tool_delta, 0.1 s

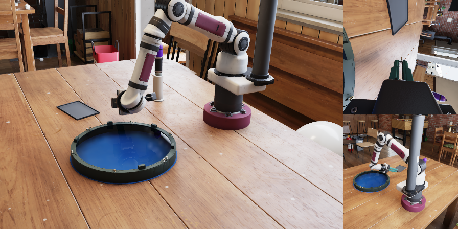R -170 513 1233, -30 39 87, -13 -92 37, 6. Camera 585, 1 41 91, 100 -3 0

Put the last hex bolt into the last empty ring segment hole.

R492498492494511471494
